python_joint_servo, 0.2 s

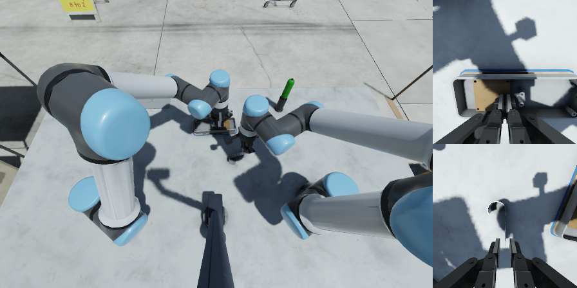R joints 31 -9 138 129 90 -75, 280 -130 94, 0 0 -100, 96 27 0, 16. L joints 36 25 107 132 90 39, 445 -26 49, 0 -1 -100, -4 100 -1, 4. Camera -96 -1 845, 46 -1 -89, -2 -100 0
right.servo_j([0.542, -0.157, 2.412, 2.258, 1.567, -1.302])
right.gripper.move(0.016)
left.servo_j([0.633, 0.435, 1.861, 2.300, 1.578, 0.672])
left.gripper.move(0.004)

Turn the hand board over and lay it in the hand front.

left.servo_j([0.633, 0.438, 1.863, 2.305, 1.578, 0.673])
left.gripper.move(0.000)
